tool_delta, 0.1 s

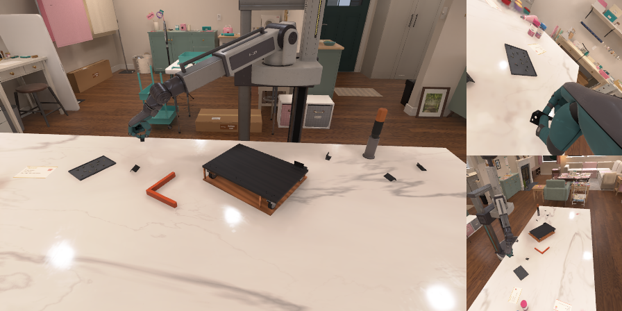R -415 525 1014, -1 100 0, -100 -1 -7, 0, tips 18 40 103, 20 51 102, 7 32 74, -8 29 68, -17 31 59. Base. Camera 573, 0 52 86, 100 1 0

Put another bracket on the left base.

R500501491t501504498i501497498m500501499r500500498l501500501 B500500500
